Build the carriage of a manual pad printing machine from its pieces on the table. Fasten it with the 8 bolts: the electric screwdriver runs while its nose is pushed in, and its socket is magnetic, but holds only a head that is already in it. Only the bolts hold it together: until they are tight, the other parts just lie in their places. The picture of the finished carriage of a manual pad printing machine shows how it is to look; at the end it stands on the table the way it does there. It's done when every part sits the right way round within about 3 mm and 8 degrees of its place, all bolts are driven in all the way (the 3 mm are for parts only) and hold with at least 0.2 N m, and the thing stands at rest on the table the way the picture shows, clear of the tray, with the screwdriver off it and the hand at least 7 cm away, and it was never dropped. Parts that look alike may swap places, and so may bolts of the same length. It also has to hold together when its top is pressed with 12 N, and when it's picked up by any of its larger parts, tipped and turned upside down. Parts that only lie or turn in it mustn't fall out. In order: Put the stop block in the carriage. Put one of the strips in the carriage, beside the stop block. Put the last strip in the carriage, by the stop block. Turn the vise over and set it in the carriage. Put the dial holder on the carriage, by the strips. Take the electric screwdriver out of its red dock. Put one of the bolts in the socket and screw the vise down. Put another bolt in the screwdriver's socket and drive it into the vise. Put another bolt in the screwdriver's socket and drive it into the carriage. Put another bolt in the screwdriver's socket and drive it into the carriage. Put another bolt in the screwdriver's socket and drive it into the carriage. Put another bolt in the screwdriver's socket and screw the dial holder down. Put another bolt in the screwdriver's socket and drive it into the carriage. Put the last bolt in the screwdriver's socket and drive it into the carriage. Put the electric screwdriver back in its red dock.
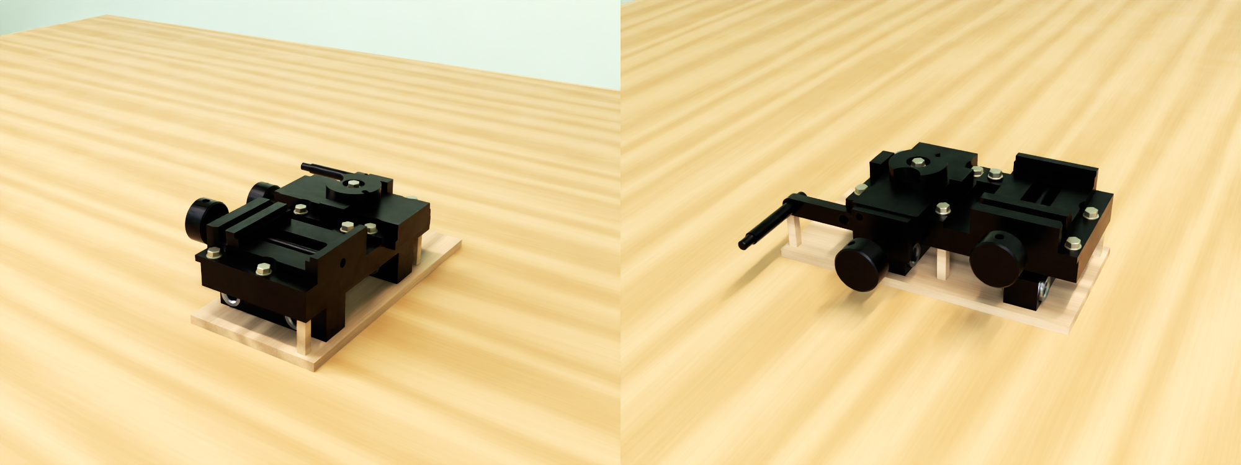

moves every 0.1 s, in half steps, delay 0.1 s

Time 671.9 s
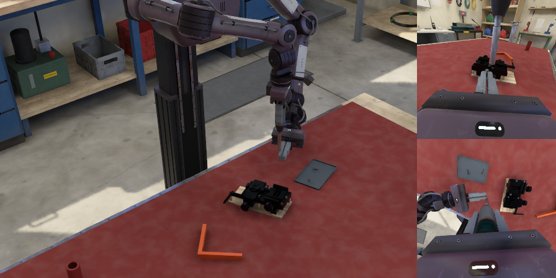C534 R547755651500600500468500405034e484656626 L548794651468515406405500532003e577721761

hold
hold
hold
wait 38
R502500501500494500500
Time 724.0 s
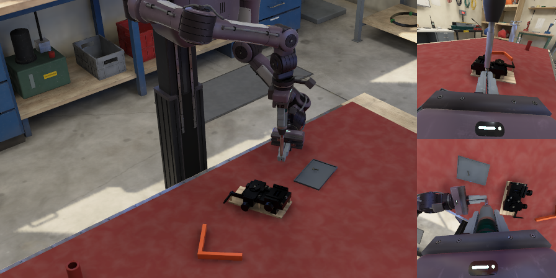C534 R548758650500600499472499404034e484660626 L547795650468515407405500532003e525738752

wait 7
R497498501
R496500502
R496502502
R498504503
R497502501
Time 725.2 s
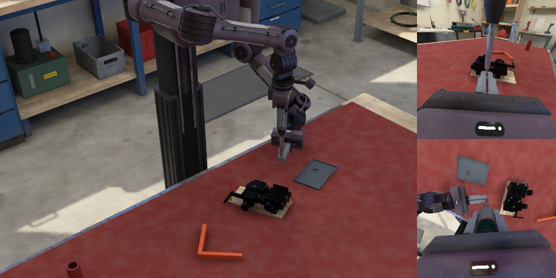C534 R548759651500600499472499404034e485660627 L547795650468515407405500532003e525738752

R497500501500492500500
R498500499500484500500
R498498499500500500500
R496496502500526500500
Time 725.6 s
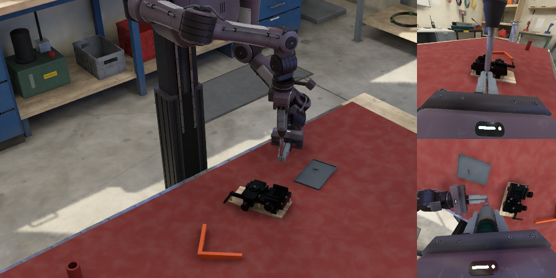C534 R548760650500600500477500403034e485660627 L547795650468515407405500532003e525738752

R495496504498514499500
R495498504500480500500
R496498502502488501500
R496496502502518501500
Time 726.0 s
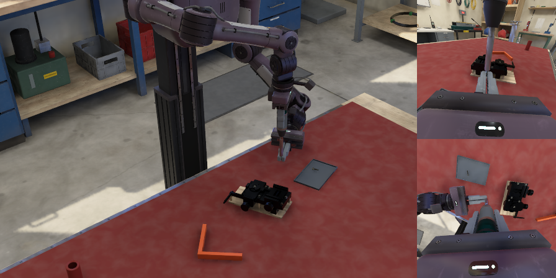C534 R548760651500600499476499403034e485661627 L547795650468515407405500532003e525738752

R496498500500512500500
R496498500500482500500
R497498501502488501500
R497498501502518501500
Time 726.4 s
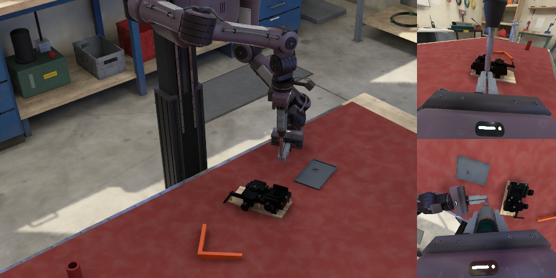C534 R548760651501600499475500403034e484661626 L547795650468515407405500532003e525738752

R499500502 L499496502
R499498502500498500500
R497498501500488500500
L497496501497500501500
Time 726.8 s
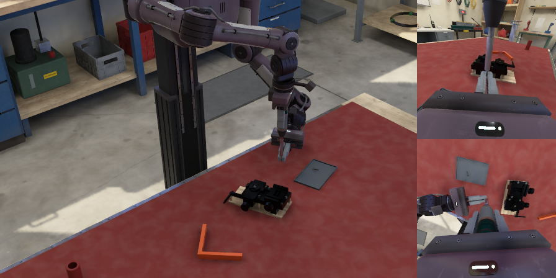C534 R548760651500600500469500405034e485662627 L548795650468516407405500532003e525738752

hold
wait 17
L497498501500500500515
L497498501500500500513
hold
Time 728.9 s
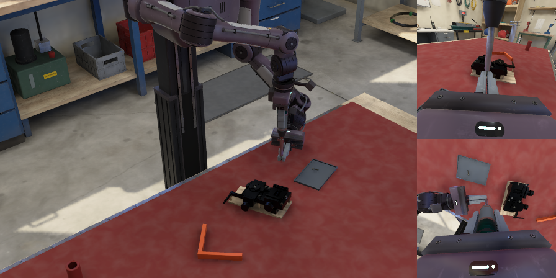C534 R548760650500600500472500404034e484661626 L547795650468515407405499532003e526738752

hold
hold
hold
hold
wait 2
